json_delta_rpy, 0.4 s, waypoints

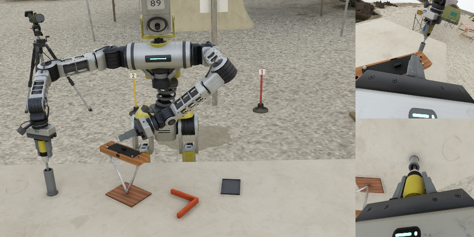R 458 -449 189, 0 0 -100, -33 -95 0, 38. L 438 -130 243, 29 -91 -31, -95 -30 1, 0. Base. Camera 1914 204 922, -92 -7 -38, -5 100 -4

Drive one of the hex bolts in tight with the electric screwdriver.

{"right": {"position": {"x": 1.8, "y": 8.1, "z": 99.4}, "rotation": {"roll": 0.1, "pitch": 0.0, "yaw": 0.0}, "grip": 0.25}, "left": {"position": {"x": -0.1, "y": 0.2, "z": -0.1}}}
